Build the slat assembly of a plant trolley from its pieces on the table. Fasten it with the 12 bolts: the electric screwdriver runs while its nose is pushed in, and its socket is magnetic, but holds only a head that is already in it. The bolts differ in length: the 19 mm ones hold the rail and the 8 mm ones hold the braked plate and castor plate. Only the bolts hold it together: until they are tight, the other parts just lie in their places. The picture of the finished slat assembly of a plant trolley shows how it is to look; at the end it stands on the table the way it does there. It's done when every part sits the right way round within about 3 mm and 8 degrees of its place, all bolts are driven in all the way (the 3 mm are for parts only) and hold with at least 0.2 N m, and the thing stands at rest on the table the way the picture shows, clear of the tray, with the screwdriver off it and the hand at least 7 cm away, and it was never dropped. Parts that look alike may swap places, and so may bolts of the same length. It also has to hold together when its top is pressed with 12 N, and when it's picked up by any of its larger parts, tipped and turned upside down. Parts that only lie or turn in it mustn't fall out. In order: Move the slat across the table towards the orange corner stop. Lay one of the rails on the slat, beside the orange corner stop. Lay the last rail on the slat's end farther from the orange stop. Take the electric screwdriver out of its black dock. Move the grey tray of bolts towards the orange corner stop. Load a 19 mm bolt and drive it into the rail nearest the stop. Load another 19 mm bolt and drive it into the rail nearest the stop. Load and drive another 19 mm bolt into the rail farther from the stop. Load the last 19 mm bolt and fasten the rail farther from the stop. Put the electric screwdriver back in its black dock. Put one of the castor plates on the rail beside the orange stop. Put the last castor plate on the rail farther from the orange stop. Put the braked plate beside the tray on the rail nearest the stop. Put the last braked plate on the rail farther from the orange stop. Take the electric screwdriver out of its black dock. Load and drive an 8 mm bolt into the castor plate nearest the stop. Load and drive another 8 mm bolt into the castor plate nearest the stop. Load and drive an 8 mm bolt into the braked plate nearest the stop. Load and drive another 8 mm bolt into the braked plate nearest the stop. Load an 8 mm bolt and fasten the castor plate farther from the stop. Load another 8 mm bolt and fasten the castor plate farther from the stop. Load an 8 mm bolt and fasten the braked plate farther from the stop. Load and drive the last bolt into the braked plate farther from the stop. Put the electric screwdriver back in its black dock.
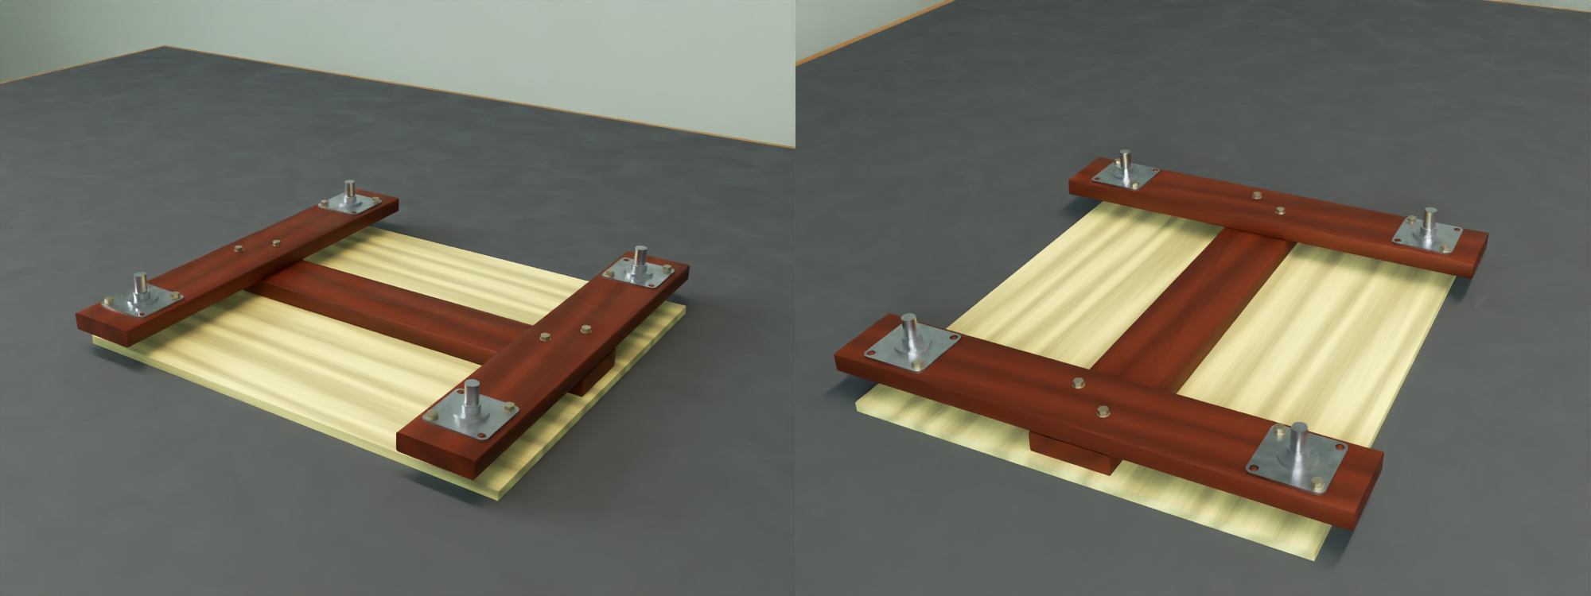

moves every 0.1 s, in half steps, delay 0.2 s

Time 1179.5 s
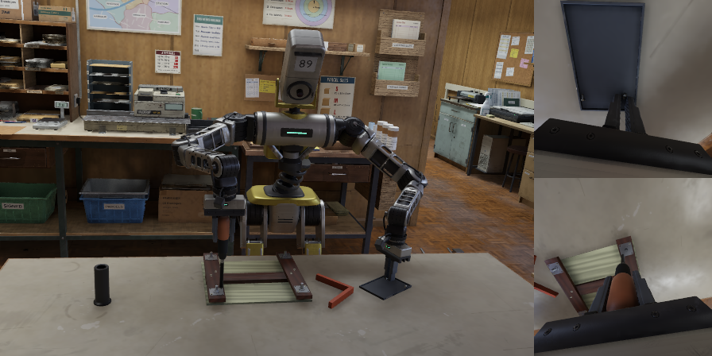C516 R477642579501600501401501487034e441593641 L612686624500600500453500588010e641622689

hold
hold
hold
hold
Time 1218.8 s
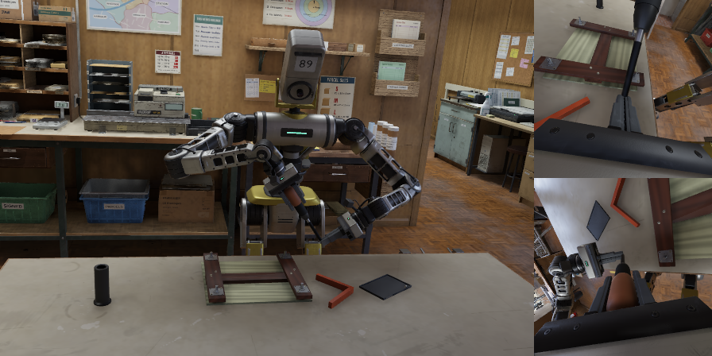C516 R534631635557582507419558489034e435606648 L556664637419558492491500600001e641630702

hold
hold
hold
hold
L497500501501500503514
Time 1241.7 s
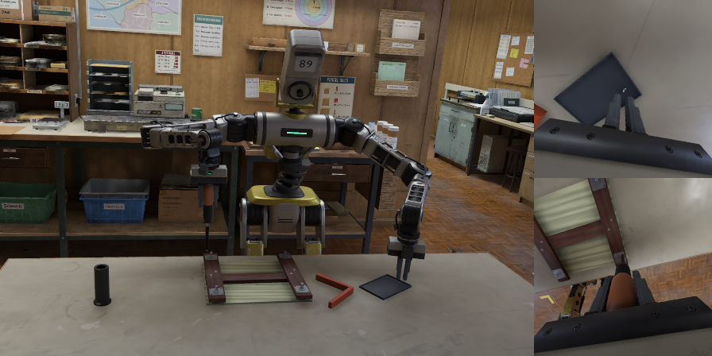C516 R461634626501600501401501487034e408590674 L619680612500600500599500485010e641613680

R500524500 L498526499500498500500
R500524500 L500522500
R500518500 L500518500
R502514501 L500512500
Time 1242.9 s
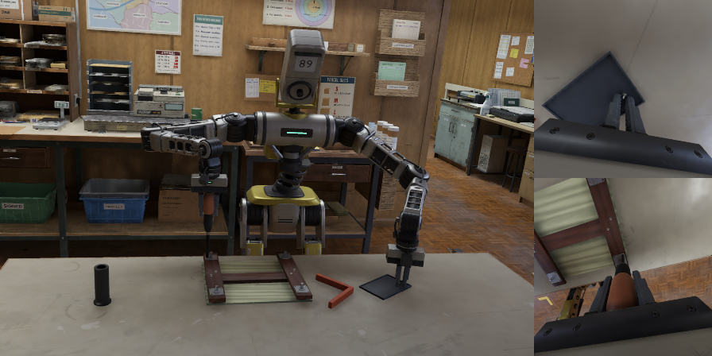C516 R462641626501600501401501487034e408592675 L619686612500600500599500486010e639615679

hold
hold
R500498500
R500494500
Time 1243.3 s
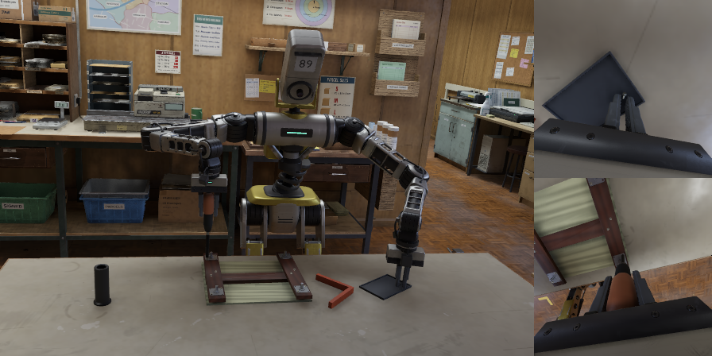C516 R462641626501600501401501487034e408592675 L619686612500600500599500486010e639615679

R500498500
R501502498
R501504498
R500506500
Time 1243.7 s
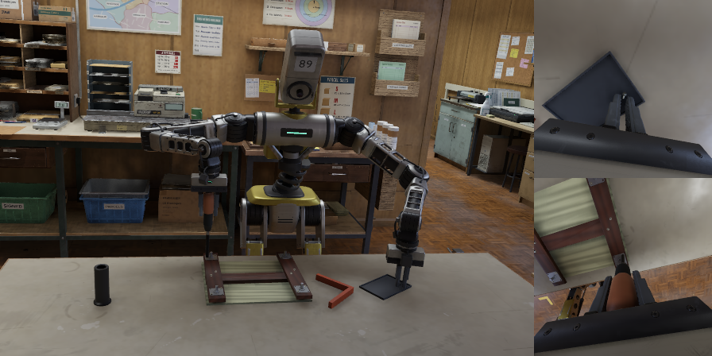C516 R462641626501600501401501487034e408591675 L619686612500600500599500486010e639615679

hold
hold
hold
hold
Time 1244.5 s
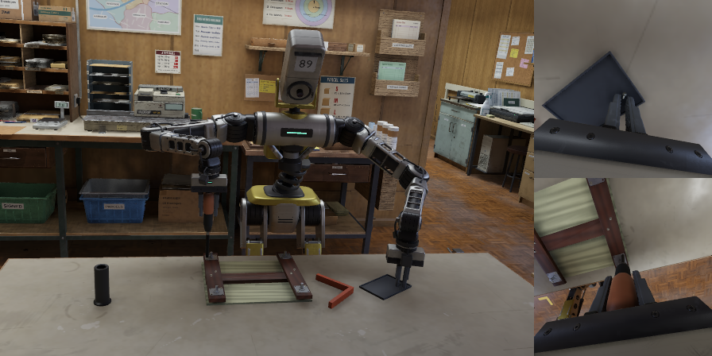C516 R462641627501600501401501487034e408591675 L619686612500600500599500486010e639615679

R499496497
hold
R501502498
R501504498
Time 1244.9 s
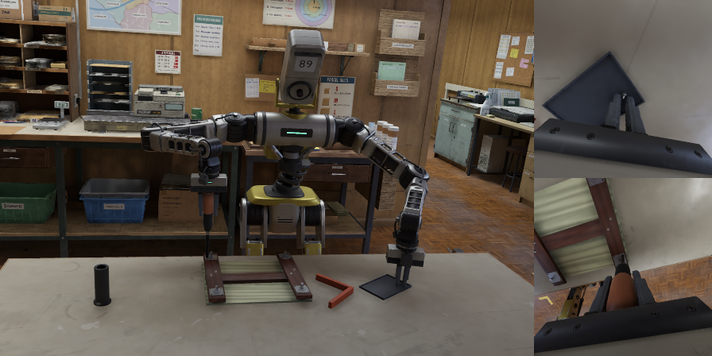C516 R461641626501600501401501487034e408592675 L619686612500600500599500486010e639615679

R500506500
hold
hold
hold
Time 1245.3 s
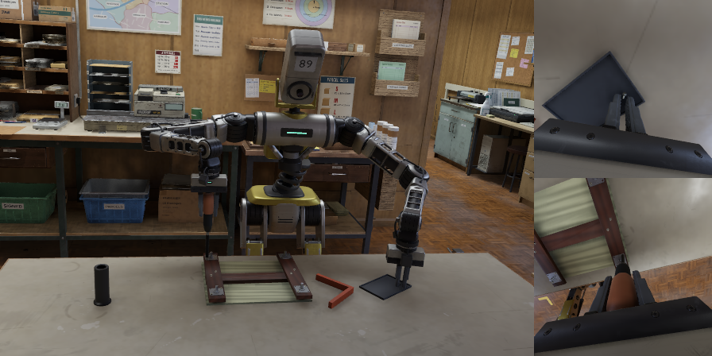C516 R461641626501600501401501487034e408592675 L619686612500600500599500486010e639615679

hold
hold
hold
R500502500
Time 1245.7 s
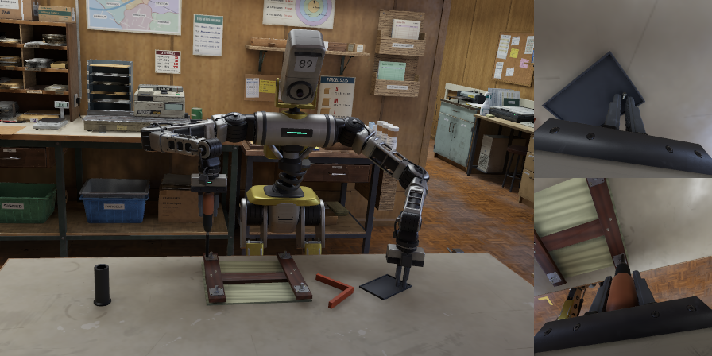C516 R461641626501600501401501487034e408592675 L619686612500600500599500486010e639615679

R500498500
R499498502
R500500500e500492500
R500502500
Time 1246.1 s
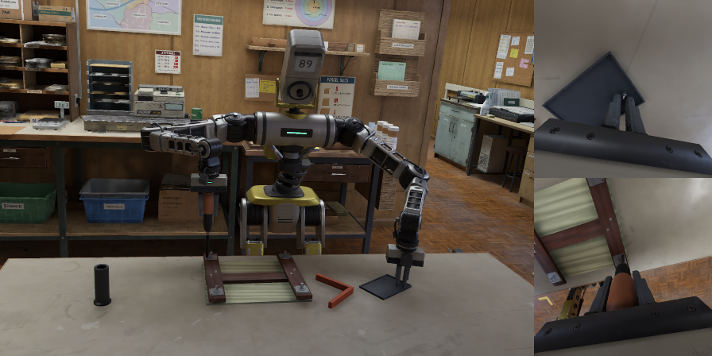C516 R461641626501600501401501487034e408592675 L619686612500600500599500486010e639615679

hold
R500502500
R501500498
R501500498
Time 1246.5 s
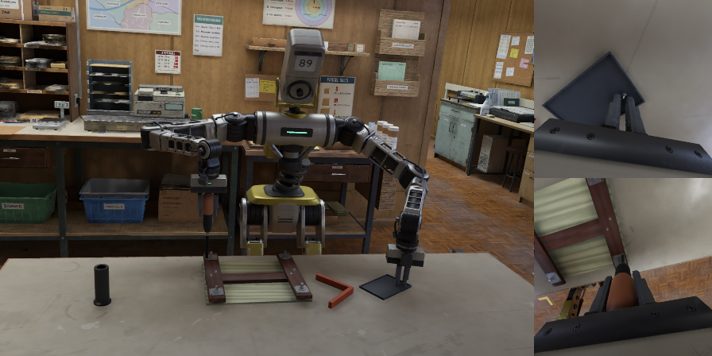C516 R461641627501600501401501487034e408591675 L619686612500600500599500486010e639615679

hold
hold
hold
hold
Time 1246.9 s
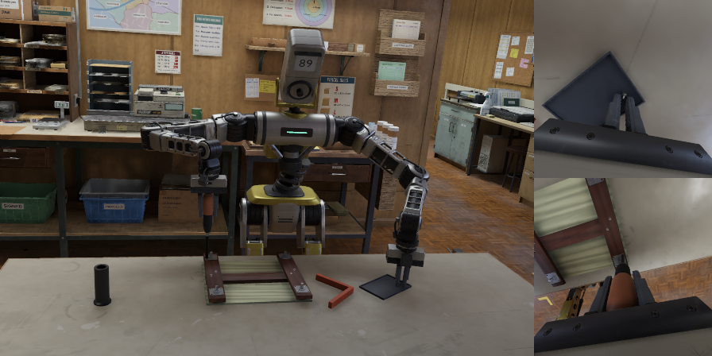C516 R461642626501600501401501487034e408591675 L619686612500600500599500486010e639615679

hold
hold
hold
hold
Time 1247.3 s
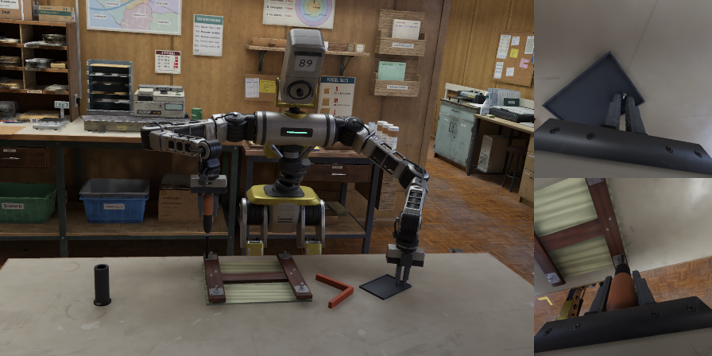C516 R461642626501600501401501487034e408591675 L619686612500600500599500486010e639615679

hold
hold
hold
hold
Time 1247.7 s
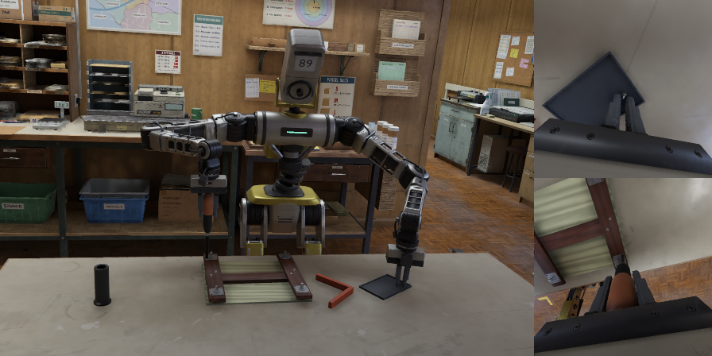C516 R461642626501600501401501487034e408591675 L619686612500600500599500486010e639615679

hold
hold
hold
hold
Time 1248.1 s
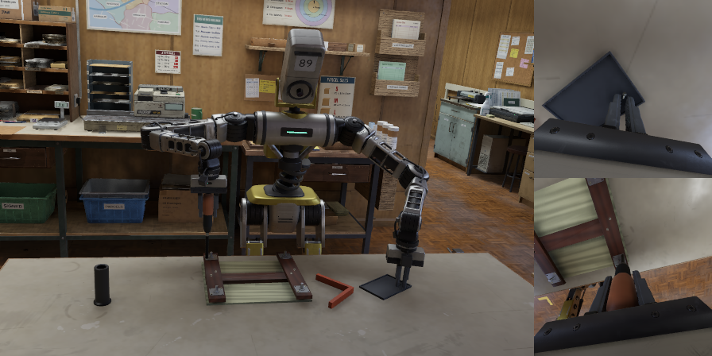C516 R461642626501600501401501487034e408591675 L619686612500600500599500486010e639615679

hold
hold
hold
hold
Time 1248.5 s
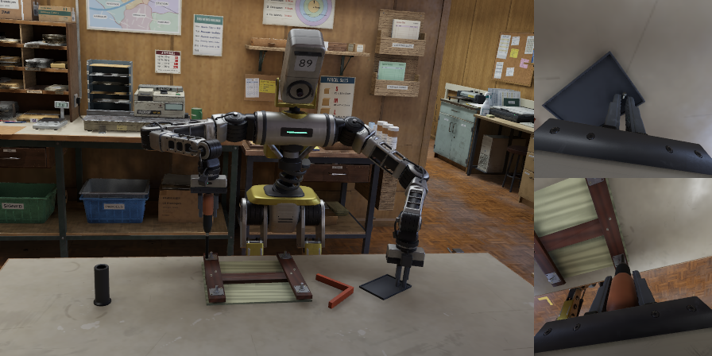C516 R461642626501600501401501487034e408591675 L619686612500600500599500486010e639615679

hold
hold
hold
hold
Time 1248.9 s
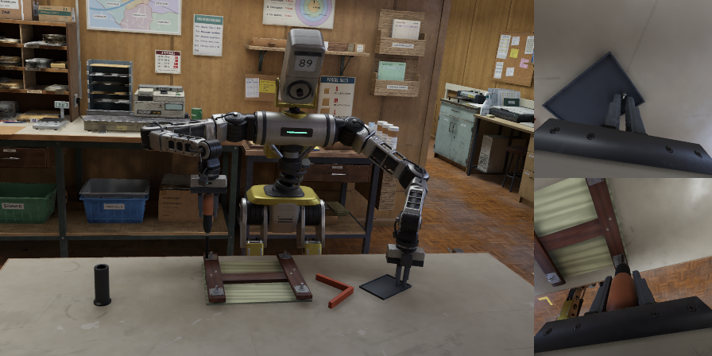C516 R461642626501600501401501487034e408591675 L619686612500600500599500486010e639615679

hold
hold
hold
hold
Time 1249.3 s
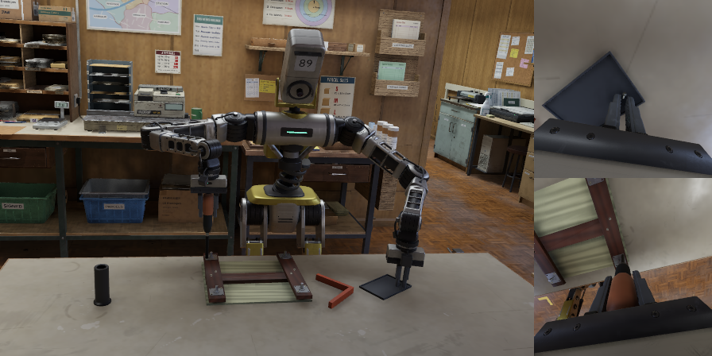C516 R461642626501600501401501487034e408591675 L619686612500600500599500486010e639615679

hold
hold
R500500500 L500506500500500500490
R501502498
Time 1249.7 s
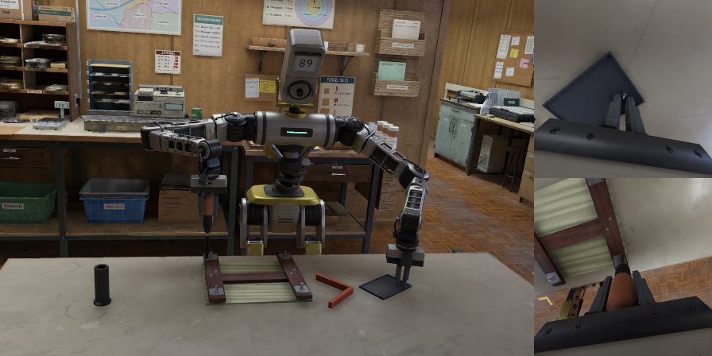C516 R461642626501600501401501487034e408591675 L619686612500600500599500486010e639615679

R501506498 L500502500
R500512500 L500496500
R500514500 L490482500502494504500e500502500
L473468501505486506500
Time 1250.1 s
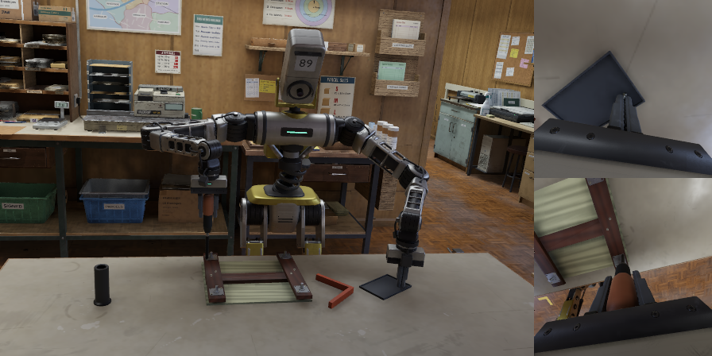C516 R461642626501600501401501487034e408591675 L619686612500600500599500486002e639615679

R498510499 L447462503512474511500
L423458503518458517500
L407462502523448520500
L398468501524442521500
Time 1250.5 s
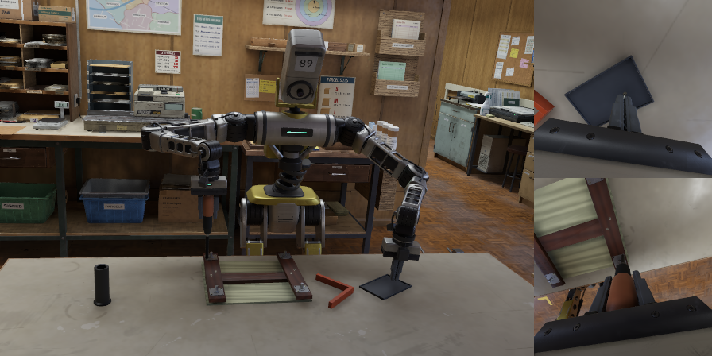C516 R461643626501600501401501487034e408591675 L611680613493600505600507501002e638615678

L392472499525440524500
L389476497526438525500
L386480497526436525500
L386482497526436525500
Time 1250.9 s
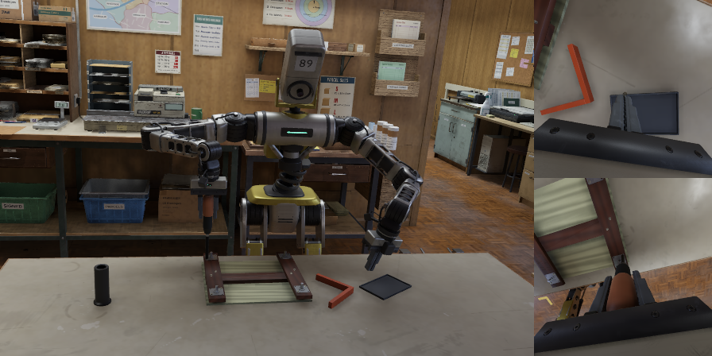C516 R461643626501600501401501487034e408591675 L589673613472595515588519544002e631616672

L387484498526436525500
R498508499 L386486497526436525500
L384490496525436524500
L384496493525436524500e465546515
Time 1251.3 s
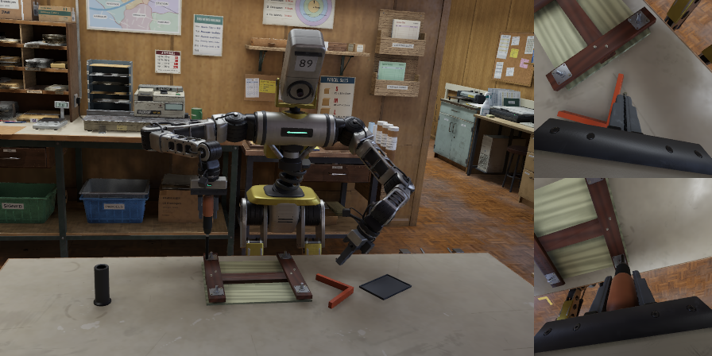C516 R461643626501600501401501487034e408591675 L564669612448584514553519582002e624622670

R500508500 L389502492523442523500
L395506491520450521500
L397510491514462515500
R498510499 L395516494509476508500
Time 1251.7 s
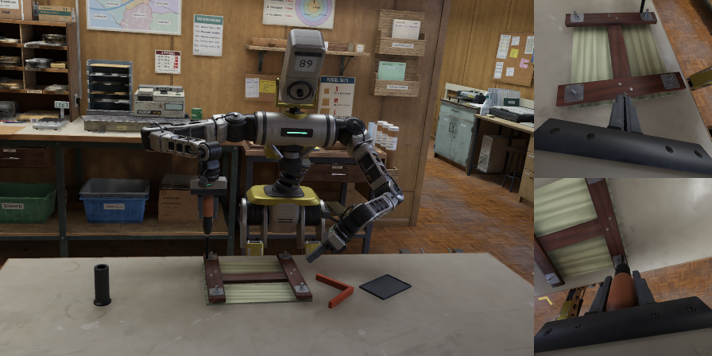C516 R461643626501600501401501487034e408591675 L540668611431572501510508599002e616630672

L400520494505486506500
L410522497502490504500
L431528499502494501500
R500510500 L453532497502496501500
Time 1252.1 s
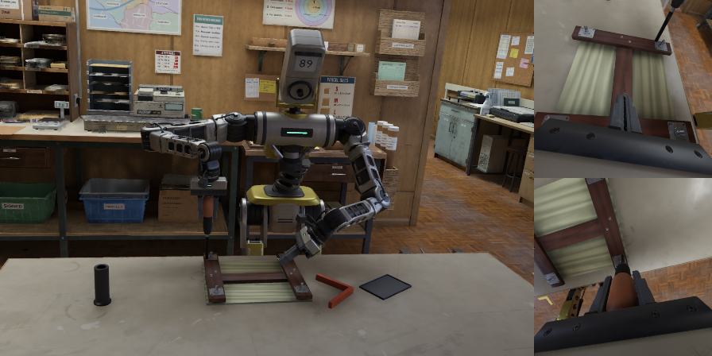C516 R461643626501600501401501487034e408591675 L518671610426567494493501600002e604635671

L473532496
L488528499
L496522499
L498516499
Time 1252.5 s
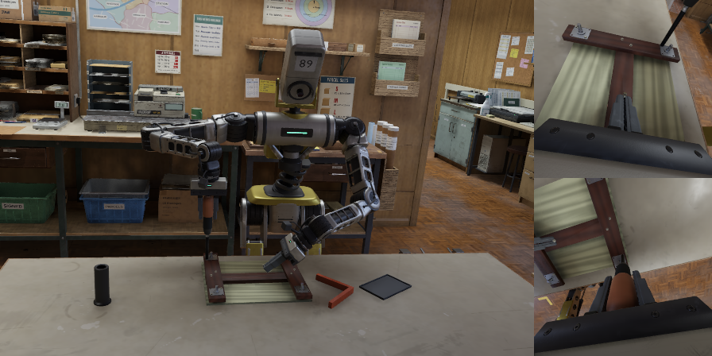C516 R461643626501600501401501487034e408591675 L509678610426567493490500600002e595637670

L499510497
L500506500
hold
L500504500
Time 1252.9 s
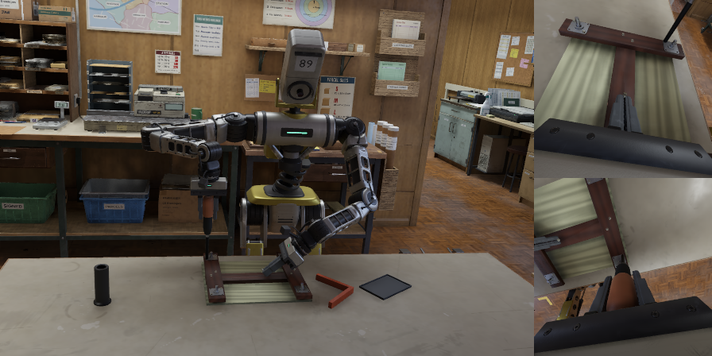C516 R461643626501600501401501487034e408591675 L509681610426567493490500600002e594637670

R498510499
hold
hold
hold
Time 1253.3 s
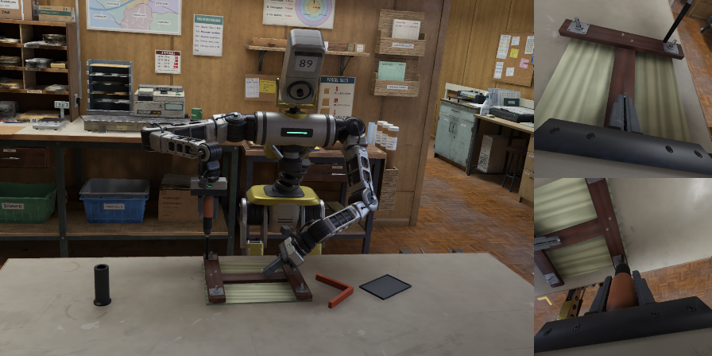C516 R461644626501600501401501486034e408591675 L509681610426566493490500600002e594637670

hold
R499510497
hold
R500512500
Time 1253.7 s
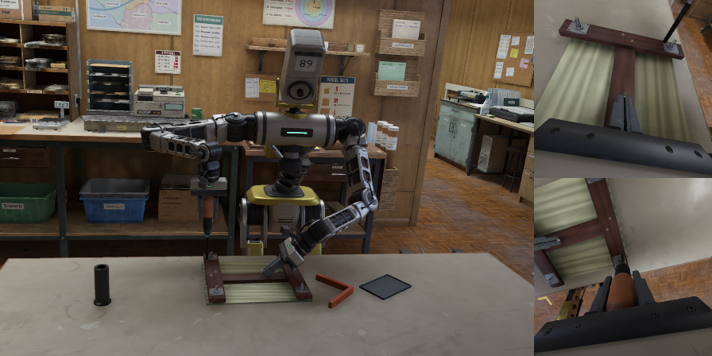C516 R461644626501600501401501486034e408591675 L509681610426566493490500600002e594637670

hold
hold
hold
hold
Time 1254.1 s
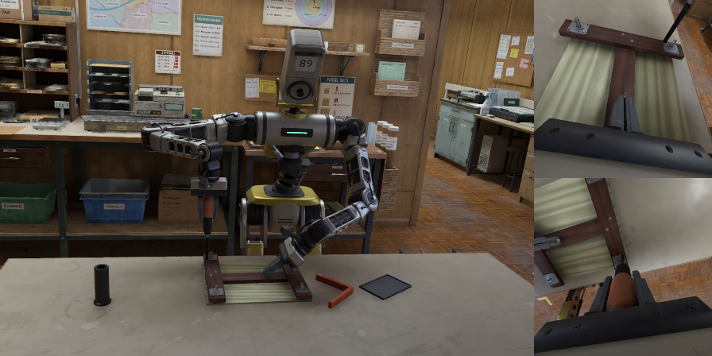C516 R461644626501600501401501487034e408592675 L509681610426566493490500600002e594637670

R499512497
hold
hold
R500512500
